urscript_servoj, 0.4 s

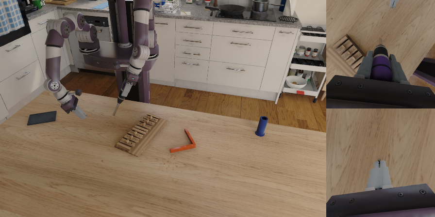R joints -4 48 27 74 40 46 42, 471 -58 75, -16 45 -88, 94 34 0, 2. L joints 12 6 34 108 45 37 66, 405 165 219, 15 -40 -90, -91 -41 3, 35. Torso joints 712. Base. Camera 1396 602 876, -79 -19 -58, -23 97 0
servoj([-0.0664, 0.8370, 0.4795, 1.2984, 0.7000, 0.8083, 0.7273]) # right
rq_move(250) # right
servoj([0.2064, 0.0967, 0.5996, 1.8826, 0.7778, 0.6481, 1.1458]) # left
rq_move(159) # left
set_torso([0.712])
set_base([0.000, 0.000, 0.0000])

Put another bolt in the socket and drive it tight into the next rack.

servoj([-0.0655, 0.8385, 0.4800, 1.2975, 0.6996, 0.8097, 0.7235]) # right
rq_move(254) # right
servoj([0.2183, 0.0710, 0.7055, 1.8548, 1.0291, 0.7103, 0.8750]) # left
rq_move(185) # left
set_base([0.000, 0.000, 0.0001])
